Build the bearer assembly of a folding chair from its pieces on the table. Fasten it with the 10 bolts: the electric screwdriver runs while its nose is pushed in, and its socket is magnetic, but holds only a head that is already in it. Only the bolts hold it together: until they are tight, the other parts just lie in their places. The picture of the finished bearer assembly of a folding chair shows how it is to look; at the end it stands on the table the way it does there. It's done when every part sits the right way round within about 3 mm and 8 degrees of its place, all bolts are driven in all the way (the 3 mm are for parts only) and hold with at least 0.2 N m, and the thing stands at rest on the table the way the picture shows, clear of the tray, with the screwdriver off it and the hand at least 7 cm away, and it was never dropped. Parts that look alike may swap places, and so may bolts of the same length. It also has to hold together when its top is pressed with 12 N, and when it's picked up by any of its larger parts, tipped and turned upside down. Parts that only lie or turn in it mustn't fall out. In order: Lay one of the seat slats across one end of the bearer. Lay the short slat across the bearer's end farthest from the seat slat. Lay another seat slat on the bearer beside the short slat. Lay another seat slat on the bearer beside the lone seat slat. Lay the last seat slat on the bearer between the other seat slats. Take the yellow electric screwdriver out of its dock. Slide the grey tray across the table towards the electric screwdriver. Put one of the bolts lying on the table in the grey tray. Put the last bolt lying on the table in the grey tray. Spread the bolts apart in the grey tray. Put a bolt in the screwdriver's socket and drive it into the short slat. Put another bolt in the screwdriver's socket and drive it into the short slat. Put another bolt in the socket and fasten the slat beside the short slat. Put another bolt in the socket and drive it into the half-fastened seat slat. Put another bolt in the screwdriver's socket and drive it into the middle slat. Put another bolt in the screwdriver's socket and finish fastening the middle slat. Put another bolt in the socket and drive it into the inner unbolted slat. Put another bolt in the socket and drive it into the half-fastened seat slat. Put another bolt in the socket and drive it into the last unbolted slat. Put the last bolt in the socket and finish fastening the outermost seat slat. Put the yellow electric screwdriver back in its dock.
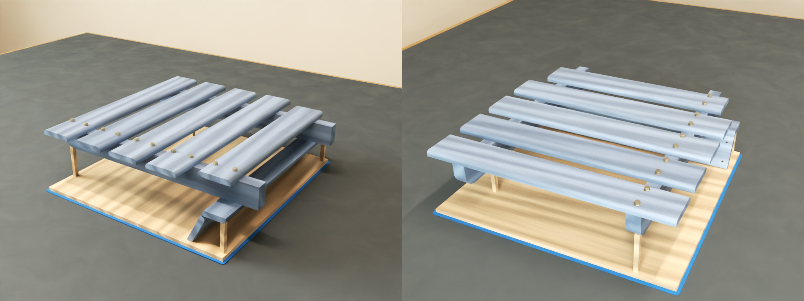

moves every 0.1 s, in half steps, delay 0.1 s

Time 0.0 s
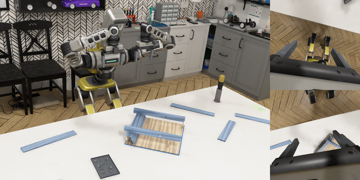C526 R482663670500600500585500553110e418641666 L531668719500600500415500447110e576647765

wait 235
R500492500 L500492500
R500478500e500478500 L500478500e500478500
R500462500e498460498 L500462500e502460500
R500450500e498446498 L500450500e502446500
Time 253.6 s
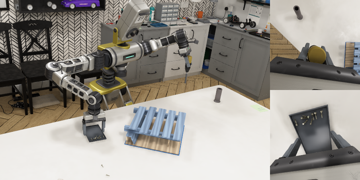C526 R465738599500600501409500459096e404661630 L609670713538591484460501408036e601641790

R476494553500498500500
R480494543e475502533
R487494531
R491494520500498500500
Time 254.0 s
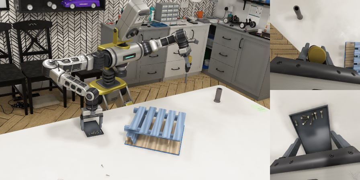C526 R460738611500600500409500458096e397661638 L609670713538591484460501408036e601641790

R494494512
R496496508
hold
R500494500
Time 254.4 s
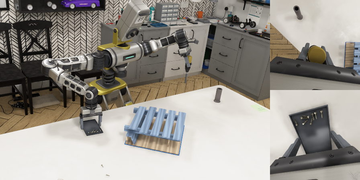C526 R458738613500600500409500458096e396661640 L609670713539591484460501408036e601641790

hold
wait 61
R500500500500500500514
hold
R500500502
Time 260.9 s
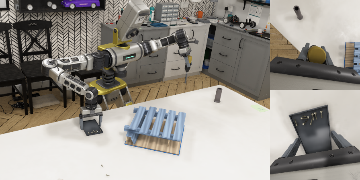C526 R458738613500600501409500458100e396661640 L609670713538591484460501408036e601641790

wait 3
L500498500
R500498500
R500494500
R498484500
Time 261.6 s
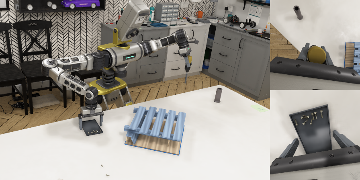C526 R459738613500600501409500458110e396661640 L609670713538591484460501408036e601641790

R498476500
R502468492
R505460482498500498500
R514464453494498496500
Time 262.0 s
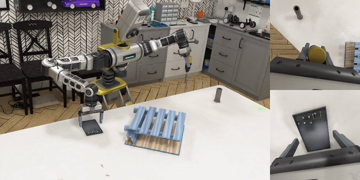C526 R459733612500600501409500458110e395661641 L609670713538591484460501408036e601641790

R523474423490496494486
R532486403488496492500
R534492395488496492476
R534494393486494493500
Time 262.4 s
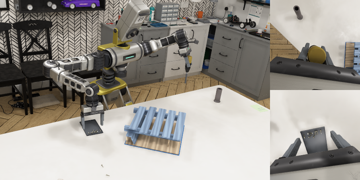C526 R463727598504600494410501456096e399661636 L609670713538591484460501408036e601641790

R534496391484494491486
R532496391484496491500
R532496391486496493486
R534496389486494493500
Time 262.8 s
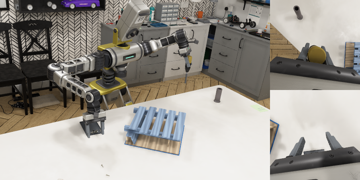C526 R470726575510598485412502452068e407661626 L609670713538591484460501408036e601641790

R534496389484494493486e556494458
R534496389484496493500
R534496389484496493486
R532500395484496493500e569504465
